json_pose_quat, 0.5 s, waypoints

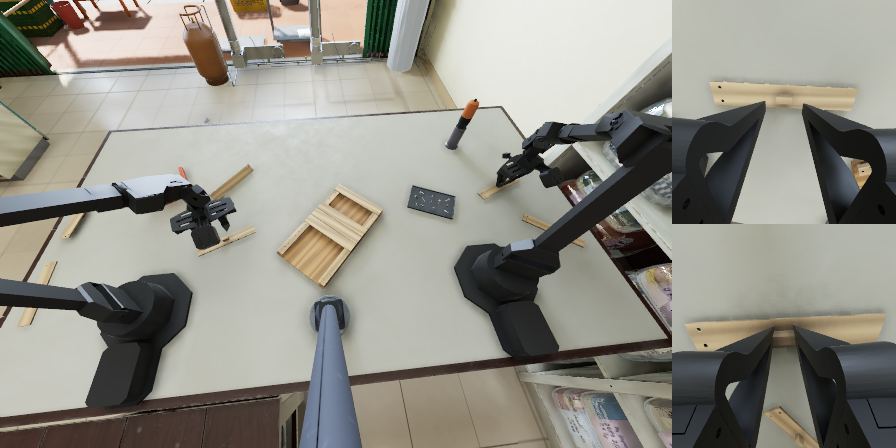R 373 -629 18, -1 1 -100, 39 -92 -1, 17. L 257 297 55, 0 1 -100, 36 -93 -1, 34. Head -6 60. Camera -94 -7 652, 50 -5 -87, -10 -100 0
{"right": {"position": [0.373, -0.629, 0.018], "rotation": [0.005, -0.980, -0.197, 0.003], "gripper": 0.017}, "left": {"position": [0.257, 0.297, 0.055], "rotation": [0.004, -0.983, -0.186, -0.002], "gripper": 0.034}, "head": [-0.099, 1.047]}

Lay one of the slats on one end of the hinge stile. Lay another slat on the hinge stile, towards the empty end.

{"right": {"position": [0.374, -0.563, 0.065], "rotation": [0.002, -0.993, -0.118, -0.001], "gripper": 0.012}, "left": {"position": [0.257, 0.297, 0.024], "rotation": [0.005, -0.981, -0.194, -0.002], "gripper": 0.033}}
